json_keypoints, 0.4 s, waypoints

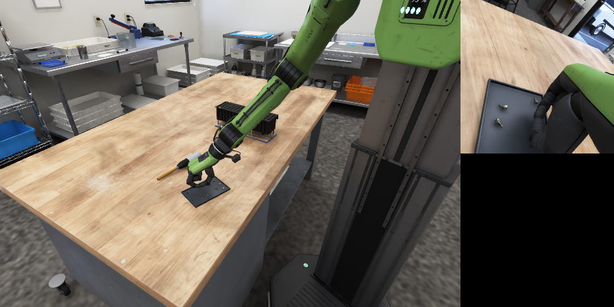R 314 -454 13, 9 -5 -99, 91 -41 10, 0, tips 18 38 106, 19 51 108, 7 44 66, -10 41 59. Base. Camera 676 159 606, -54 -65 -54, -77 64 0
{"arm": {"points": [303.1, -448.1, 132.3, 304.9, -449.8, 11.9, 323.0, -458.1, 14.0], "thumb": [17.6, 38.5, 106.1], "index": [19.1, 51.2, 108.0], "middle": [6.8, 43.7, 65.5], "ring": [-9.9, 40.5, 58.6]}, "base": [0.0, 0.0, 0.000]}

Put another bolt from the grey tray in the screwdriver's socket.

{"arm": {"points": [298.9, -457.8, 145.3, 300.6, -459.5, 24.9, 318.6, -467.9, 27.0], "thumb": [17.7, 42.5, 104.0], "index": [20.0, 47.1, 105.5], "middle": [6.8, 44.7, 64.5], "ring": [-9.9, 41.3, 58.1]}}
